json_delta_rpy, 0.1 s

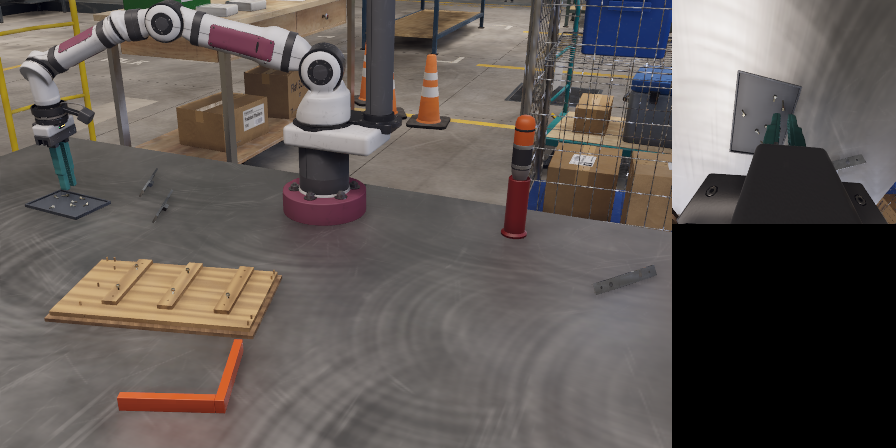R 172 -522 798, -9 0 -100, -99 -11 9, 10. Camera 1176 582 1318, -82 -39 -41, -42 91 -1

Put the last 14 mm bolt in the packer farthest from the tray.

{"arm": {"position": {"x": 0.2, "y": -0.4, "z": -1.7}}}
